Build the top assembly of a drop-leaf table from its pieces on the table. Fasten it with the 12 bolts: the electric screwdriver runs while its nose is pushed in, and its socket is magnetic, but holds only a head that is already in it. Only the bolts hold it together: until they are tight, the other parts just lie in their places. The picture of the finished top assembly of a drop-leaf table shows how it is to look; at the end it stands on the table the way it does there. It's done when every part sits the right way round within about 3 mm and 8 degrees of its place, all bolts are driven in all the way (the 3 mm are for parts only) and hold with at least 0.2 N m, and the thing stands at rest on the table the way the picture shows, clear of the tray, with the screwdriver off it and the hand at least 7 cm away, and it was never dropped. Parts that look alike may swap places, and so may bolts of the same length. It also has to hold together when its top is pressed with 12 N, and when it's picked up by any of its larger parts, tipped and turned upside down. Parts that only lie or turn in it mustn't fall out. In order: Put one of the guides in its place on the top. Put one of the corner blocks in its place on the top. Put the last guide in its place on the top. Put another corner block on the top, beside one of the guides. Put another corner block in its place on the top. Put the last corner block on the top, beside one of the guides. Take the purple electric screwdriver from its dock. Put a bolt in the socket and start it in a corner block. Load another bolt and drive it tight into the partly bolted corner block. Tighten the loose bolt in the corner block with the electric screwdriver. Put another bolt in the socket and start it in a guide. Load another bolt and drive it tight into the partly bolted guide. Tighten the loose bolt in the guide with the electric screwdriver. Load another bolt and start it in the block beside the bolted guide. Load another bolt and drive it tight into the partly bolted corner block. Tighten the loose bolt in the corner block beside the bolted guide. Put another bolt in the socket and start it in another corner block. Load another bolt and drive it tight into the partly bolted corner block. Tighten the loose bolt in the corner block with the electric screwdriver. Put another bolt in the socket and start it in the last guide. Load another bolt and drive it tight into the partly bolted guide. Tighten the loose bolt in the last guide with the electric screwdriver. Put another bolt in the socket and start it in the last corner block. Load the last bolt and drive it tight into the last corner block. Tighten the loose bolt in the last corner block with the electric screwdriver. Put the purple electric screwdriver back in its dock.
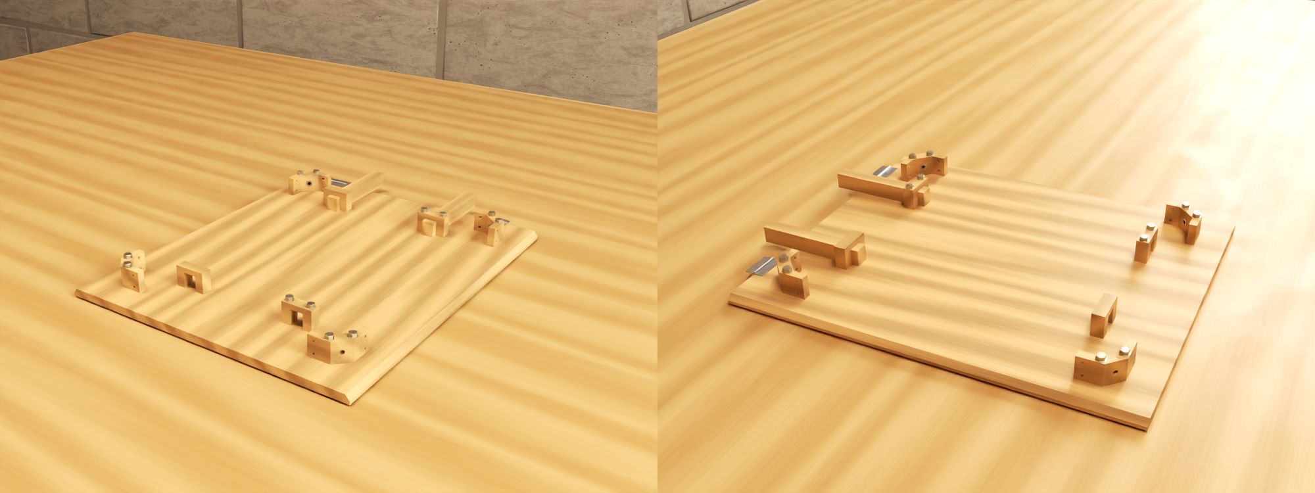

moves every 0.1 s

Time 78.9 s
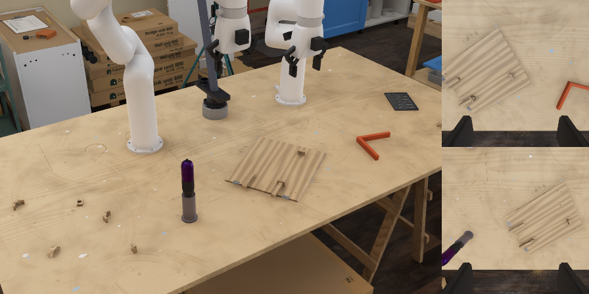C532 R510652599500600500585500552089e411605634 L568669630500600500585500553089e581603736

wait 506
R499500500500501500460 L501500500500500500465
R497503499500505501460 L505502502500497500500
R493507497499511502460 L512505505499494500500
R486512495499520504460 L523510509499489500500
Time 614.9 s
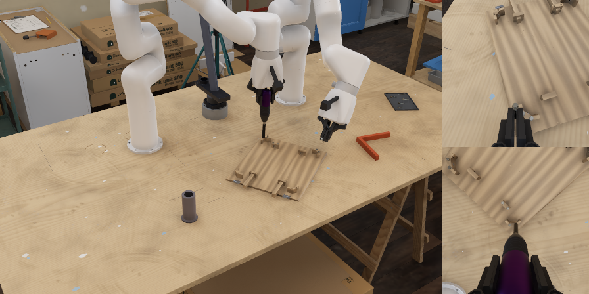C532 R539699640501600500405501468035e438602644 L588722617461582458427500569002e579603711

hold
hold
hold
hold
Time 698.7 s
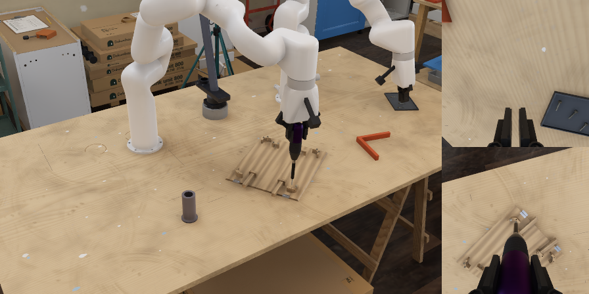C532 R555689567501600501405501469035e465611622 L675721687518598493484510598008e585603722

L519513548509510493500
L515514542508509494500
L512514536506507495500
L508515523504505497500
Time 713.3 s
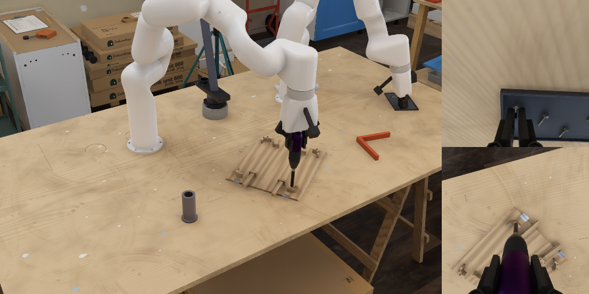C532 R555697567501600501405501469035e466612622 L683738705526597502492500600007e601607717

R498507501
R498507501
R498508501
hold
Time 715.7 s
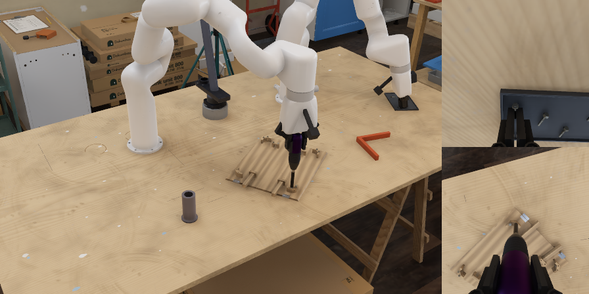C532 R555698567501600501405501469035e466612622 L683738705526597502492500600002e601607717

hold
hold
hold
hold
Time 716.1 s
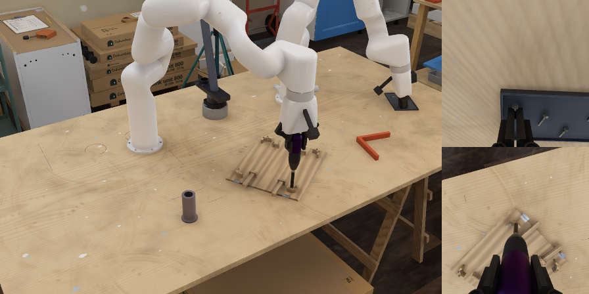C532 R555698567501600501405501469035e466612622 L683738705526597502492500600002e601607717

hold
hold
hold
hold
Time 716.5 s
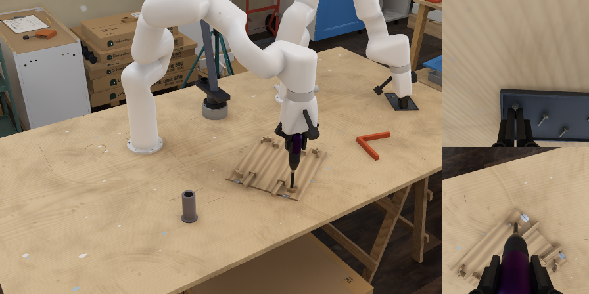C532 R555698567501600501405501469035e466612622 L683738705526597502492500600002e601607717

hold
hold
hold
hold
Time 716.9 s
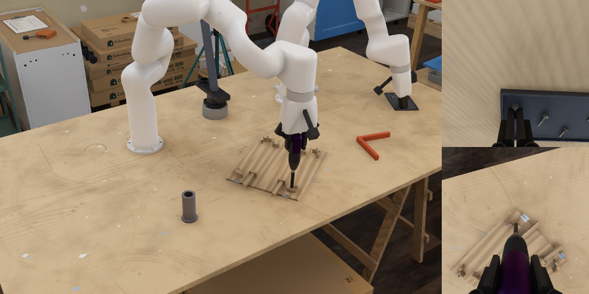C532 R555698567501600501405501469035e466612622 L683738705526597502492500600002e601607717

hold
hold
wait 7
R499505501 L500499500
L501493500
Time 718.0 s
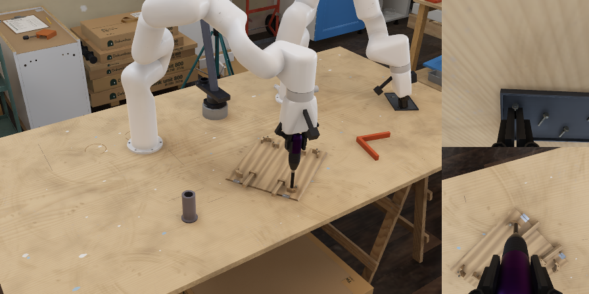C532 R555698567501600501405501469035e466612622 L683738705526597502492500600002e601607717

R499506501 L500485497
R499507501 L497478488498498502500
L491478476496496504500
R499507501 L486480462495494506500
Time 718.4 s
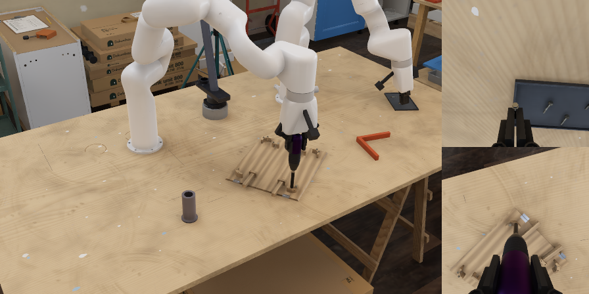C532 R555698567501600501405501469035e466612621 L682731700524597500490503599002e594605719

L481484453494493508500
L477486447493493509500
R498506501 L476489450493492509500
L471492449493492509500
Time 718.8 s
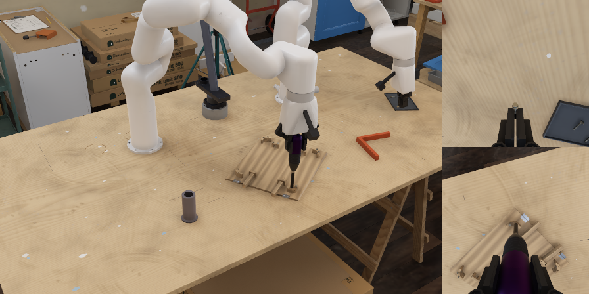C532 R555699567501600501405501469035e466612621 L672725680513599493478510597002e589604719

L468496453494491509500
L464497455493491510500
L462496456493492510500
L462496458494492510500
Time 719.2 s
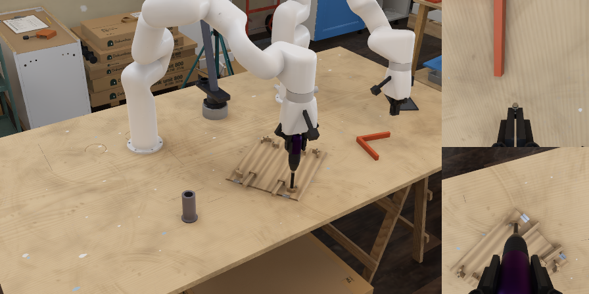C532 R555699567501600501405501469035e466612622 L658723662501599485465514593002e586603718

R499507501 L459499458494492510500
L460500460494492510500
L460501460495492511500
L461500462495492511500
